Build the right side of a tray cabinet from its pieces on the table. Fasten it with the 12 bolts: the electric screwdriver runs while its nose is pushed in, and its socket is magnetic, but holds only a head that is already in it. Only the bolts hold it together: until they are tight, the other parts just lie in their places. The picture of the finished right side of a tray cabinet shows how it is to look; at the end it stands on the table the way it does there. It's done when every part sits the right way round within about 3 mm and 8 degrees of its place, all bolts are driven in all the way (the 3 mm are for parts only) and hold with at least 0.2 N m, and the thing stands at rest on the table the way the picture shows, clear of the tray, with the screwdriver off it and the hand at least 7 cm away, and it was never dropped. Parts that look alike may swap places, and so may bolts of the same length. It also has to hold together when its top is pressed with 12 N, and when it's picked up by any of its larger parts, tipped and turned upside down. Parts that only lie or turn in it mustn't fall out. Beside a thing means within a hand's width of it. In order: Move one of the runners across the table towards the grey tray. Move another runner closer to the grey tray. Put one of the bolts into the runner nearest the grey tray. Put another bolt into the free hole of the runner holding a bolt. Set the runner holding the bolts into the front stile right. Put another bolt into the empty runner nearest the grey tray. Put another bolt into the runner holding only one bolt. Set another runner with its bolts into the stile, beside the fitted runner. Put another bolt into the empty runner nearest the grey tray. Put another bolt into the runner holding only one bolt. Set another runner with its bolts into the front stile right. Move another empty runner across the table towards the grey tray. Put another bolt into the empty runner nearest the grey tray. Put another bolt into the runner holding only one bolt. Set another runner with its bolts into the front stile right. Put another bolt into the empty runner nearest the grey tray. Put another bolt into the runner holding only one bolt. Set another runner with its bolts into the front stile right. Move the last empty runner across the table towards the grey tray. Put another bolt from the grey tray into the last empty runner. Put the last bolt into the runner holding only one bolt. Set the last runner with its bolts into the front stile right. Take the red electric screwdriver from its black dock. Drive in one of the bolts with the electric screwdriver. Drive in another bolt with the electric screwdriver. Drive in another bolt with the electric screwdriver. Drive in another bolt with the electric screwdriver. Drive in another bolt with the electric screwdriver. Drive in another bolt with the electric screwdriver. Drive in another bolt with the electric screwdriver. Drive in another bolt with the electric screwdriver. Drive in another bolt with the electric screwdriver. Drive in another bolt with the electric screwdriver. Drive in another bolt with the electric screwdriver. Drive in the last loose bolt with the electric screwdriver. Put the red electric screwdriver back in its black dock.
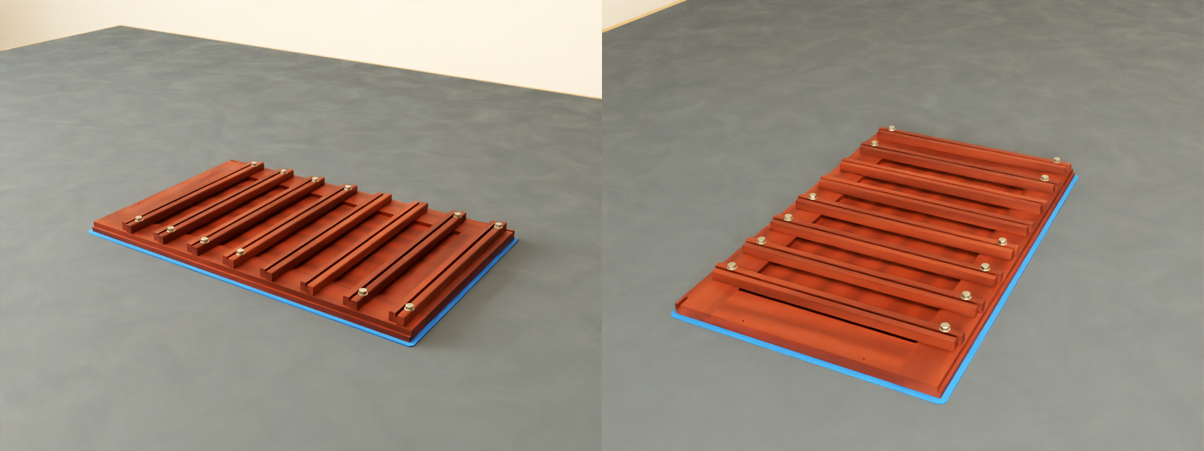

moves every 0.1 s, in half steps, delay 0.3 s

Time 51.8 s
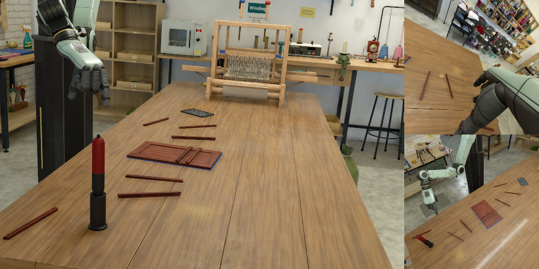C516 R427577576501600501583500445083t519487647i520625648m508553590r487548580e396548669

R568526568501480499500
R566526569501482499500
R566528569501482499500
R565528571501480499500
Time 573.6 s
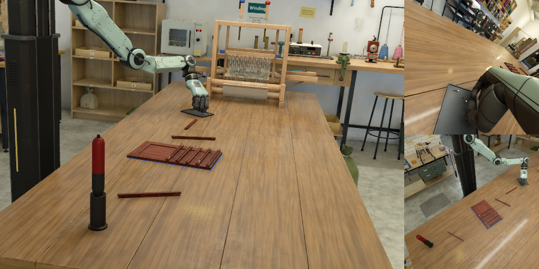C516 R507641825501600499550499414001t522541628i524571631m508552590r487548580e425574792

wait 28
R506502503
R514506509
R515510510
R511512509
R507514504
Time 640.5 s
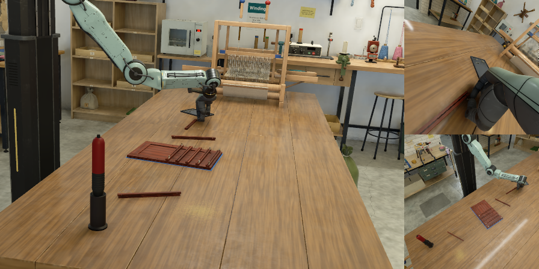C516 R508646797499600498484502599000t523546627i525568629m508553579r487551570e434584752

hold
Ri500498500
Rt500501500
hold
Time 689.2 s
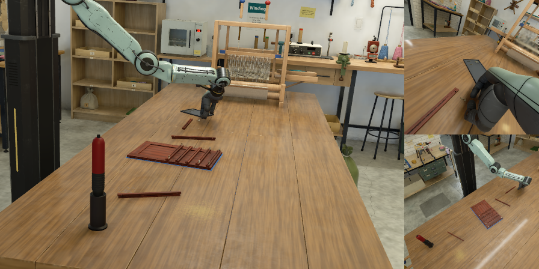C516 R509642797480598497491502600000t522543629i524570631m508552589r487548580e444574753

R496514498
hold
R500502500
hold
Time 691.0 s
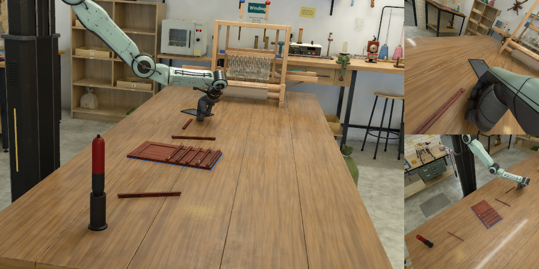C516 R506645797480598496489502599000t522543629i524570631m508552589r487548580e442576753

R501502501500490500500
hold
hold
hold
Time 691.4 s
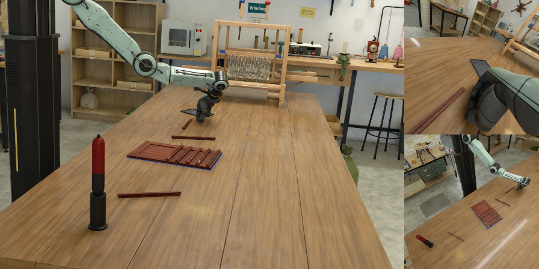C516 R506646797480598495483502599000t522543629i524570631m508552589r487548580e445573754

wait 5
Ri499500500
hold
R499498499
R499496499
R500496500
hold
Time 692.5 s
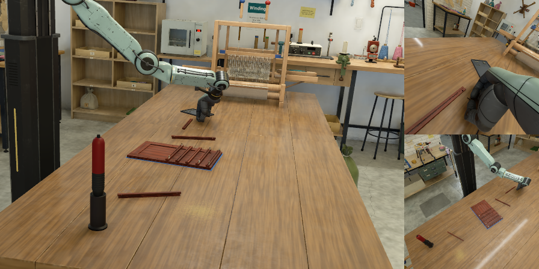C516 R506646797480598495482502598000t522543629i524570631m508552589r487548580e445573754

hold
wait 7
R500502500
R500504500
hold
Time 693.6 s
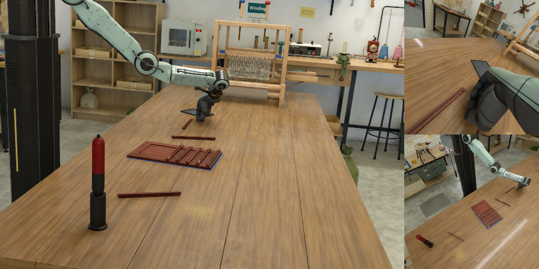C516 R506645797480598495482502598000t522543629i524570631m508552589r487548580e445574754

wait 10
R499502501
hold
hold
hold
hold
hold
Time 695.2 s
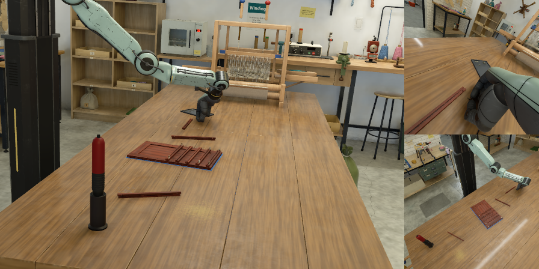C516 R506646797480598495482502598000t522543628i524569630m508552589r487548580e445573755

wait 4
Rt500501500i500498500
Ri500499500
Rt500502499i500498499m500500497r500500497
Rt500502499i500498499m500500496r500500496
hold
Rm500500496r500500497
Rt500501500r500501497
Rm500500497
Rr500501498
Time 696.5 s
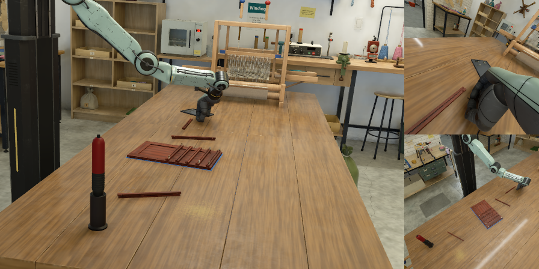C516 R506646797480598495482502598000t522545628i525567630m508552586r487548576e445574755

Rt500501500i500499500
hold
Rm500501499
Rt500501500
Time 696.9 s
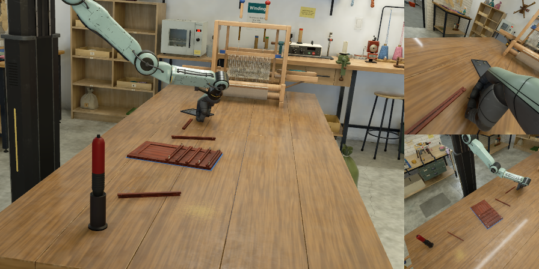C516 R506646797480598495482502598000t522545628i525567630m508552582r487549573e445573755

Ri500499500
hold
hold
Rt500501500
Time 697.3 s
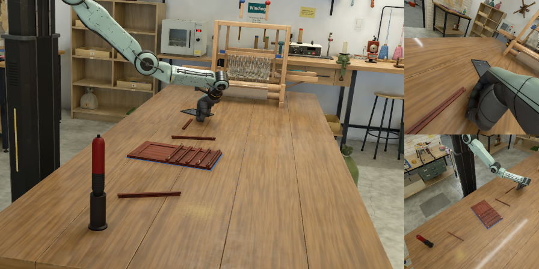C516 R506646797480598495482502598000t522546628i525567630m508553581r487550573e445573755

hold
hold
Ri500498499r500500499
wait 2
Rt500502499
hold
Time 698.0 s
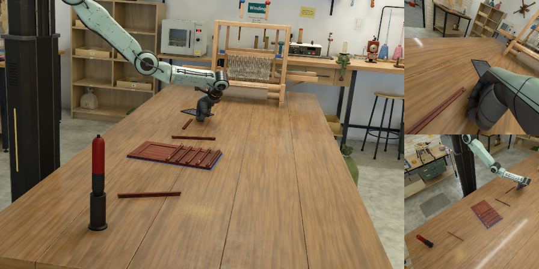C516 R506646797480598495482502598000t522546628i525567630m508553581r487550572e445573755

hold
Rt500501500
hold
hold
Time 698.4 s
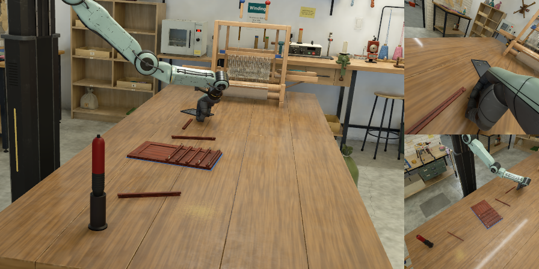C516 R506646797480598495482502598000t522546628i525567630m508553581r487550572e445573755

hold
hold
hold
hold
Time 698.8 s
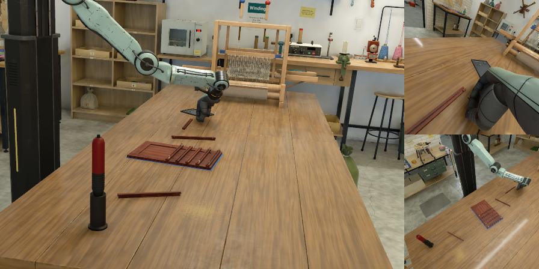C516 R506646797480598495482502598000t522546628i525567630m508553581r487550572e445573755

hold
R500496500
R500486500
R500476500502498496500
R497476500505498487500
R492478500508496479500
R489480500509494472500
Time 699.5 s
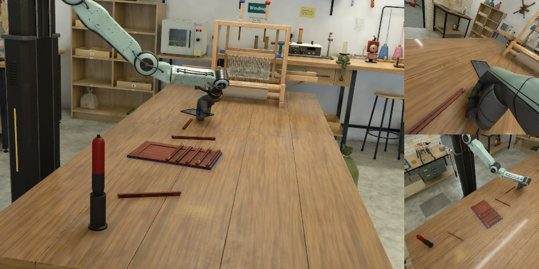C516 R506643797481598495481502598000t522546628i525567630m508553581r487550572e444575754

R489482500512494469500
R487486501514492465500
R484490501514492456500
R482494501514492454500
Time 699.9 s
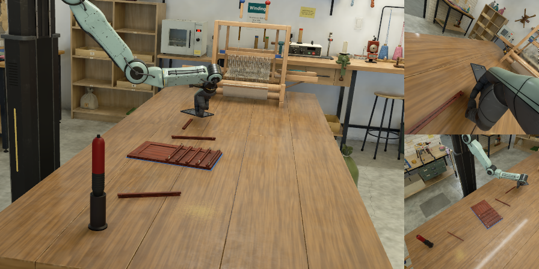C516 R505639797498600500478499598000t522546628i525567630m508553581r487550572e435583752

R479500501512492452500
R480506500510492452500
R483510500509492458500
R489512500508494468500
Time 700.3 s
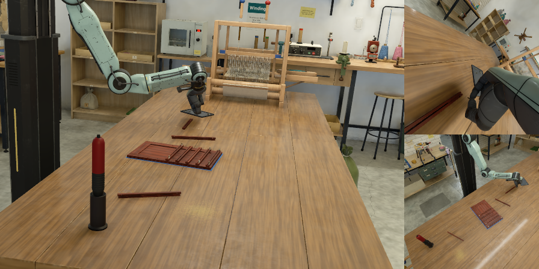C516 R503637798530595512472497596000t522546628i525567630m508553581r487550572e418595749

R492516500505498482500
R496518501502500493500
R499510501
hold
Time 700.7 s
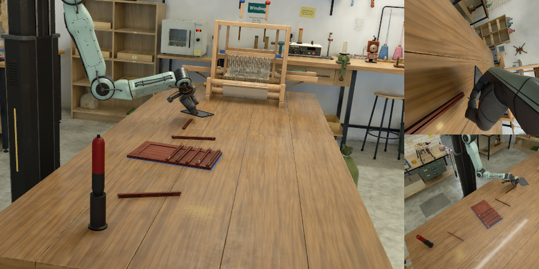C516 R500638798554582519467500594000t522546628i525567630m508553581r487550572e401602745

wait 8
R500502500
R501504499
R500508497
R500508497
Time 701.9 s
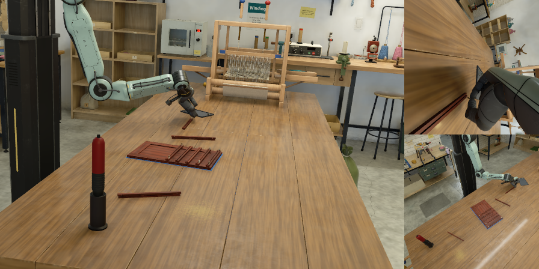C516 R500640798555581520467500594000t522546628i525567630m508553581r487550572e399603745

hold
hold
hold
hold
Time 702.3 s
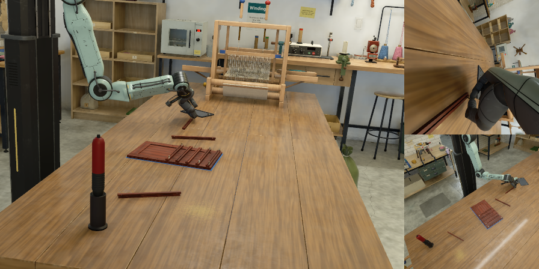C516 R500641798555581520467500594000t522546628i525567630m508553581r487550572e398603745

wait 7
R500502500
R500504500
hold
hold
hold
hold
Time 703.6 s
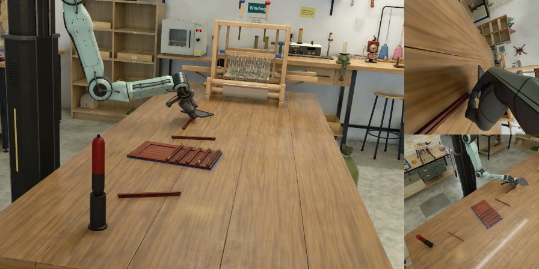C516 R500642798555581520467500594000t522546628i525567630m508553581r487550572e398603745

hold
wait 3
R499500501502500493500
R497500500503500486500
R494500500505500482500
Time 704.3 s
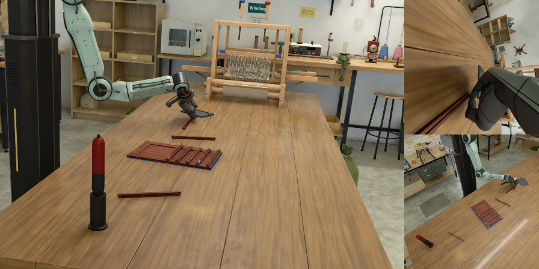C516 R500642798555581520467500594000t522546628i525567630m508553581r487550572e398603745

R496500498503500480500
R496500498505500476500
R496502498505498473500
R493500498505498470500
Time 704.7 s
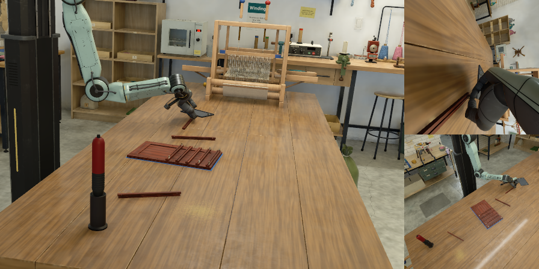C516 R500642798563574522467501594000t522546628i525567630m508553581r487550572e392604744

R494500500506500469500
R494504500506500469500
R496504498505498470500
R496504498503498477500
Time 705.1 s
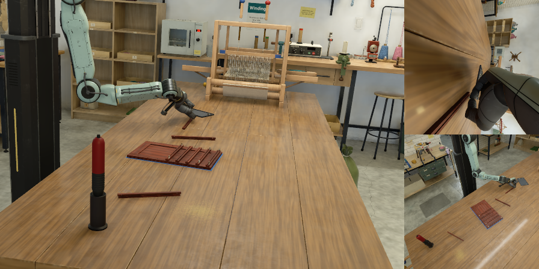C516 R499641798577559525467504594000t522546628i525567630m508553581r487550572e383606742

R497504500502498484500
R497502500500500492500
hold
hold
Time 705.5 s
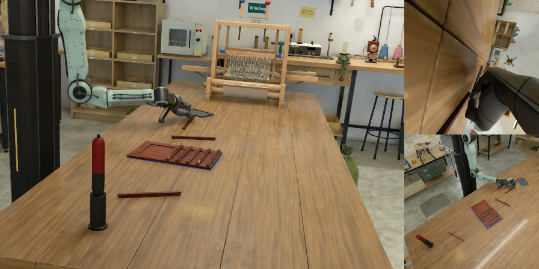C516 R499641798586544527467507594000t522546628i525567630m508553581r487550572e378606741

hold
hold
hold
Ri500499500
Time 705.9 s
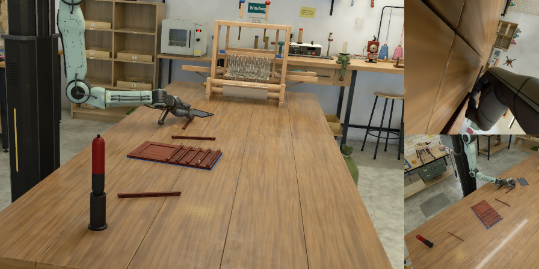C516 R499641798587540527467508594000t522546628i525567630m508553581r487550572e376606741

Rt500501500i500499500
Rt500499500i500501500
hold
Rt500498500i500502500
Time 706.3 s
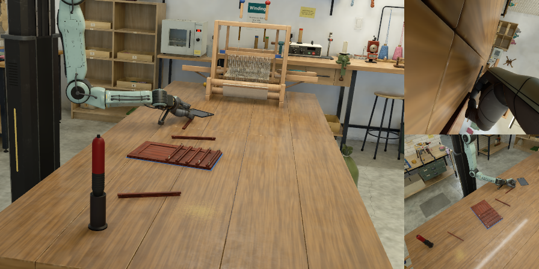C516 R499641798587540527467508594000t522546628i525567630m508553581r487550572e376606741

Rt500498500i500502500
Rt500498500i500502500
hold
Ri499501500
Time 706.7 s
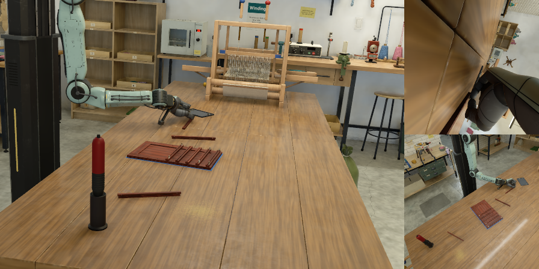C516 R499641798587540527467508594000t522545628i525568630m508553581r487550572e376606741

Ri499501500
hold
hold
hold
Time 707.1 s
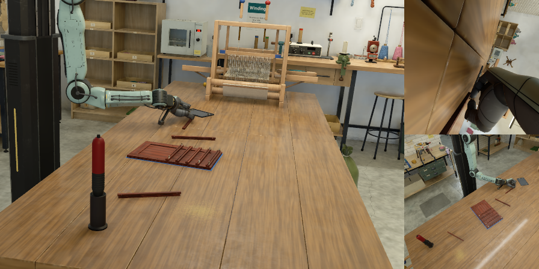C516 R499641798587540527467508594000t522544628i525569630m508553581r487550572e376606741

hold
hold
hold
hold
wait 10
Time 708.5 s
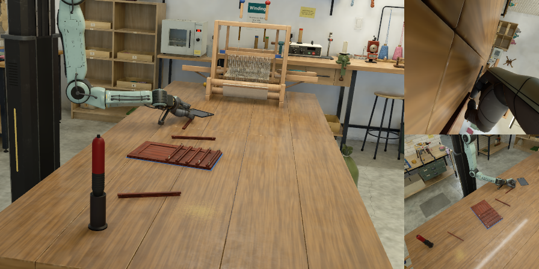C516 R499641798587540527467508594000t522544628i524570630m508553581r487550572e376606741

hold
hold
hold
hold
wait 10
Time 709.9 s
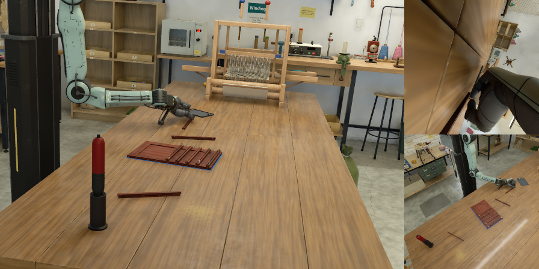C516 R499641798587540527467508594000t522544628i524570630m508553581r487550572e376606741

hold
hold
hold
hold
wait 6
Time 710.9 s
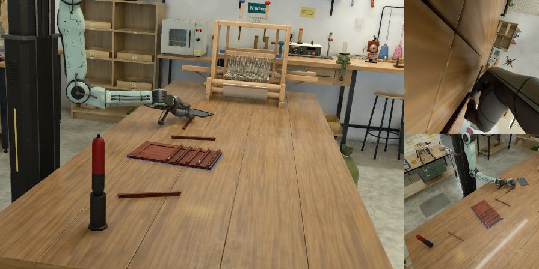C516 R499641798587540527467508594000t522544628i524570630m508553581r487550572e376606741

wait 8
R500496500
R500484503
R500474511501500504500i500499500m500500502r500499503
R498474521504502521500m500499504r500499505
R498476532505506537500i500500501m499499508r500499508
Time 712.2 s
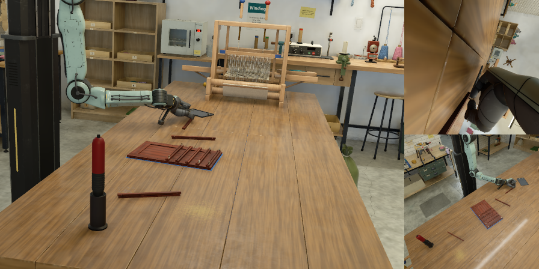C516 R499641798587540527467508594000t522544628i524570630m508553581r487550572e376606741

R496484542505510545500t500502499i500498499m499500505r500500504
R496490548506512547500m500500499r500501499
R496494548505516548500t500503500r500500496
R496498548503520550500t500501500m500500496r500500496
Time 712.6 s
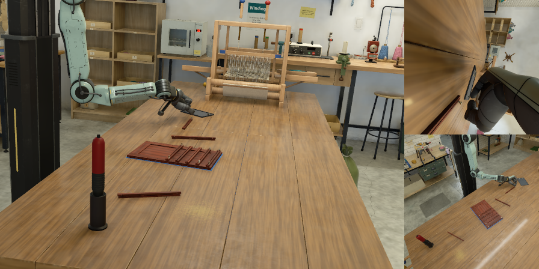C516 R498636805577559525471498596000t522544628i524570631m508552588r487548579e382606743

R496498551502524548500t500501500i500499500m500500496r500500497
R495498552502528548500r500501497
R495498552500530547500t500501500m500501497
R496498551498534544500i500499500r500501498
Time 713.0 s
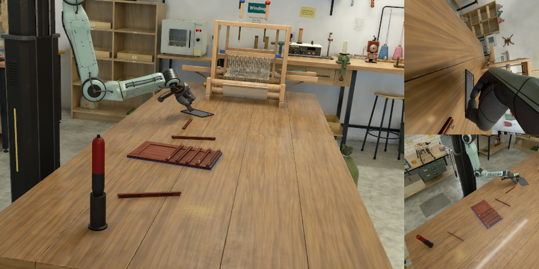C516 R496636815554583516488488599000t522546627i525568629m508552583r487549574e393604748

R496498551498538541500t500501500
R496500551499540537500t500501500i500499500
R496500551499542534500
R497502549499544531500t500501500i500499500
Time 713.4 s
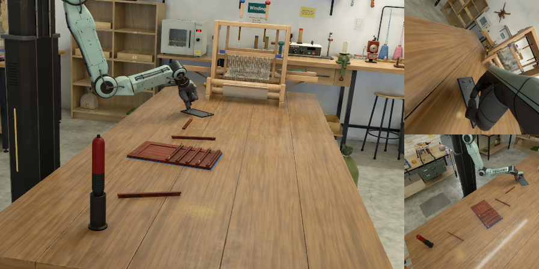C516 R494636825529596506514490598000t522547627i525567629m508553581r487550572e401601754

R498508541501540524500
R496514531500532517500t500501500
R497522517500518508500i500499500
R498526507t500501500
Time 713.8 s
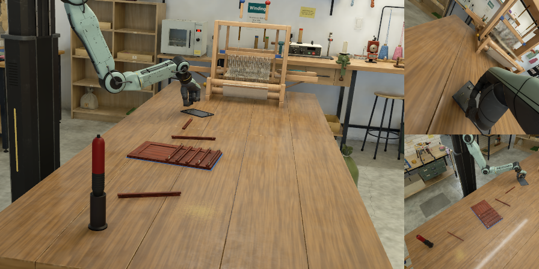C516 R492638836502600499549500587000t522548627i525566630m508553580r487550571e408597763

R500518500
Rt500501500i500499500
hold
Rt500501500
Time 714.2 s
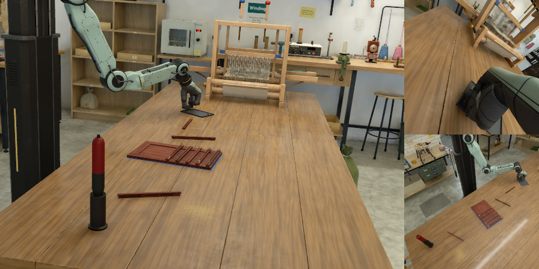C516 R492642839498600499556502583000t522548628i525566630m508553580r487550571e408596765

Ri500498499
Rt500502499
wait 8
R500504500
R500508500
R500510497
hold
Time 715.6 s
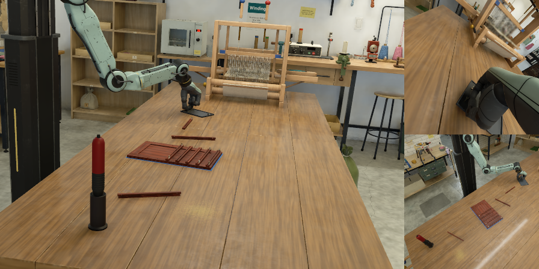C516 R492643839499600499556502583000t522549627i525565630m508553580r487550571e408596765

hold
hold
hold
hold
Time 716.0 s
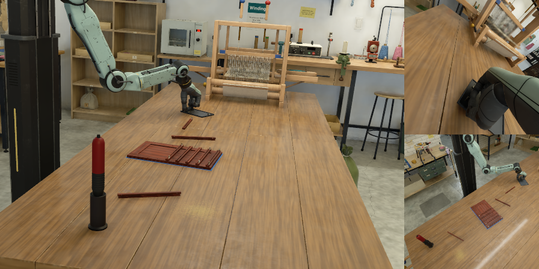C516 R492644838499600499556502583000t522549627i525565630m508553580r487550571e408596764

hold
R504500499
R509500497
R511500495
R513500493
R513498493
R513498496
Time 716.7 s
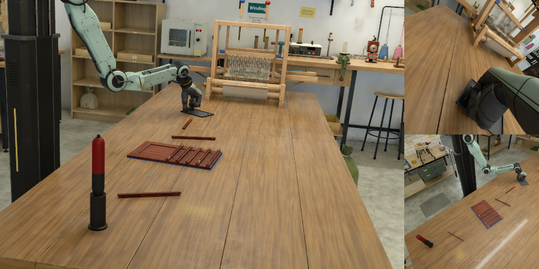C516 R493644838499600499556502583000t522549627i525565630m508553580r487550571e409596765

R511500497
R511500495
R511496495
R510492496
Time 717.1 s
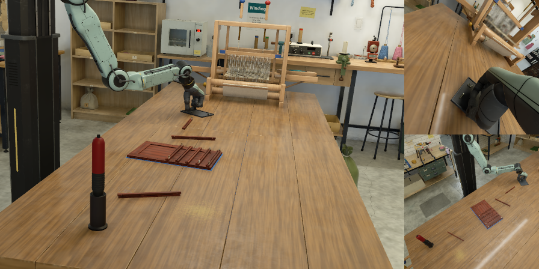C516 R496644837499600499556502583000t522549627i525565630m508553580r487550571e411595765

R513488493t501500500i500499500m500500501r500500501
R522486488t500499501i500501501m500500503r500499505
R526488486t500494501i499505501m500499508r500499507
R524494485r500499506
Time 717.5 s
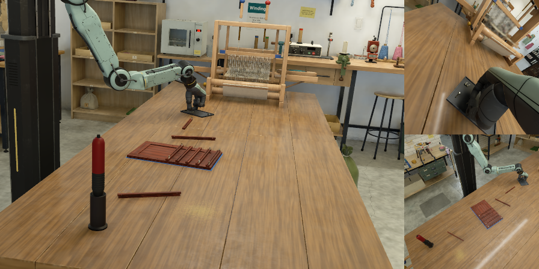C516 R498643836498600499556502583000t522549627i525565630m508553580r487550571e412594765

R517496489m500500506r500499504
hold
hold
hold
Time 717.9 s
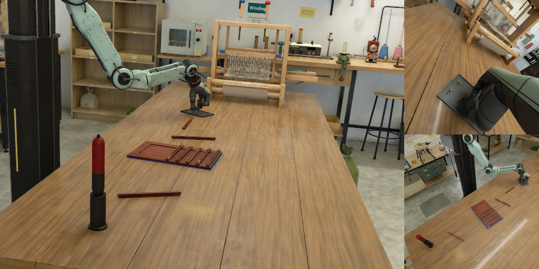C516 R504641833498600499556502583000t522543629i524570631m508552588r487549579e416593765

hold
hold
hold
hold
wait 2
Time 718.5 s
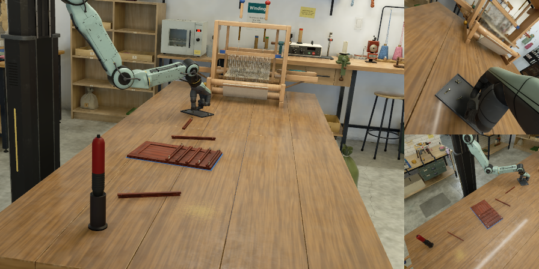C516 R504641833499600499556502583000t522543629i524570631m508553589r487548580e416593765

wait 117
R499498501499492501500
R497494503499484501500
R497490506497472503500
R496488507494460503500
R497486508493454504500
R496486510493450504500t500499500i500501500
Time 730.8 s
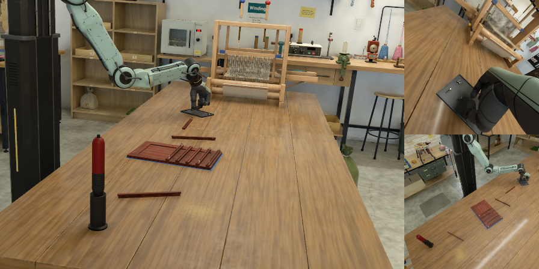C516 R503640833498600497545504589000t522543629i524570631m508553589r487548580e419591766

R494488508500448503500
R493490507504448502500
R494494506507448502500
R493496507507450502500
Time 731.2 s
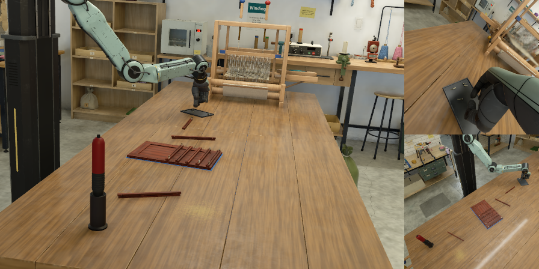C516 R502637835498600492514508599000t522543628i524571631m508553589r487548580e426585769

R494504506507460502500
R496514504504472502500
R499522501501484501500
R500524500
